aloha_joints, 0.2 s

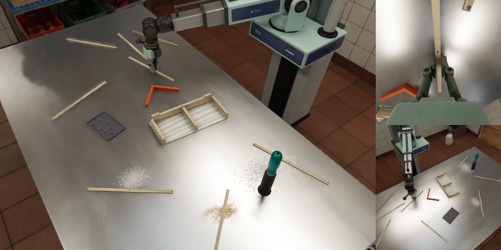R joints 26 82 77 113 0 -82 -133, 627 -285 16, 0 -1 -100, -96 -28 0, 11. Torso joints 605. Base. Camera 1202 821 987, -38 -54 -75, -82 58 0
[0.460, 1.430, 0.077, 0.113, 0.003, -1.429, -2.316, 0.11, 0.605, 0.000, 0.000, 0.000]

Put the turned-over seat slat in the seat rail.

[0.454, 1.461, 0.075, 0.111, 0.003, -1.460, -2.310, 0.07, 0.605, 0.000, 0.000, 0.000]
